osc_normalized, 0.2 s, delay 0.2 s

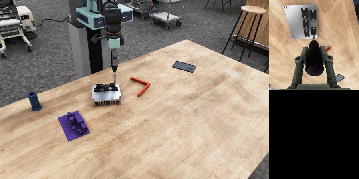R 580 -247 201, 0 1 -100, -87 49 1, 33. Base. Camera 1345 -762 723, -60 52 -61, 63 78 4

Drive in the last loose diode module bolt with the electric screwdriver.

[0.001, -0.001, -0.018, 0.000, 0.000, 0.000, 0.70, 0.000, 0.000, 0.000]
